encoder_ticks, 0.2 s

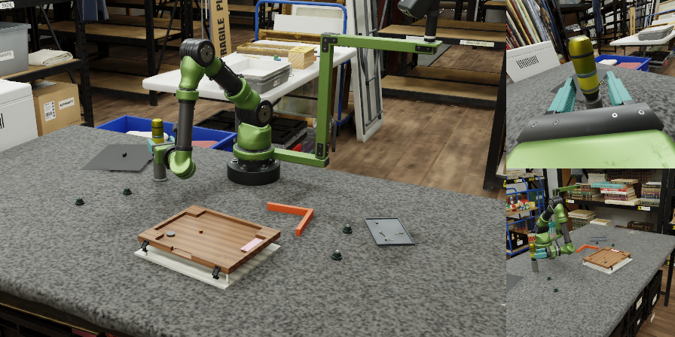R joints 17 43 5 127 -106 122 -50, 169 -233 127, -64 -77 0, -77 64 0, 58. Camera 1615 794 731, -84 -41 -36, -44 90 1
2242,2532,2109,3489,843,3430,1479,58

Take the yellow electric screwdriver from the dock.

2275,2522,2096,3522,826,3393,1513,58
